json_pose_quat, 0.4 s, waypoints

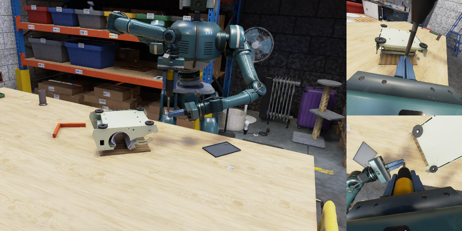R 464 -130 268, 0 0 -100, 0 -100 0, 35. L 465 -119 134, 8 -97 -22, -100 -8 0, 2. Base. Camera 1680 -133 579, -94 2 -35, 0 100 6
{"right": {"position": [0.464, -0.130, 0.268], "rotation": [0.002, 1.000, -0.002, -0.001], "gripper": 0.035}, "left": {"position": [0.465, -0.119, 0.134], "rotation": [0.423, 0.575, -0.530, 0.458], "gripper": 0.002}, "base": [0.000, 0.000, 0.000]}

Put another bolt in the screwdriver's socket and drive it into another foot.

{"right": {"position": [0.465, -0.129, 0.257], "rotation": [0.000, 1.000, -0.002, -0.001], "gripper": 0.000}, "left": {"position": [0.465, -0.119, 0.133], "rotation": [0.439, 0.564, -0.516, 0.472], "gripper": 0.000}}
